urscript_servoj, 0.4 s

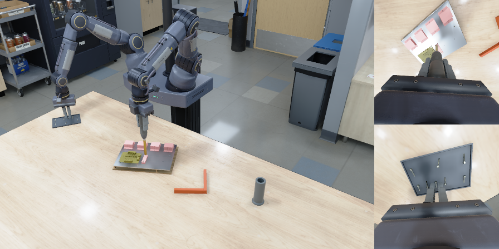R joints 4 53 -20 93 -7 30 122, 484 -318 15, 0 0 -100, 74 -67 0, 8. L joints 9 33 4 88 -25 59 -4, 514 289 197, 1 -1 -100, 18 98 -1, 31. Torso joints 533. Base. Camera 1390 1195 1007, -67 -51 -54, -60 80 -2
servoj([0.0771, 0.9229, -0.3465, 1.6277, -0.1228, 0.5237, 2.1310]) # right
rq_move(236) # right
servoj([0.1623, 0.5832, 0.0704, 1.5279, -0.4365, 1.0272, -0.0662]) # left
rq_move(183) # left
set_torso([0.533])
set_base([0.000, 0.000, 0.0000])

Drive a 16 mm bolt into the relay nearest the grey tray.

servoj([0.0778, 0.9268, -0.3473, 1.6242, -0.1228, 0.5247, 2.1318]) # right
rq_move(254) # right
servoj([0.1655, 0.5900, 0.0694, 1.5304, -0.4370, 1.0135, -0.0668]) # left
rq_move(255) # left
set_base([0.000, 0.000, -0.0001])
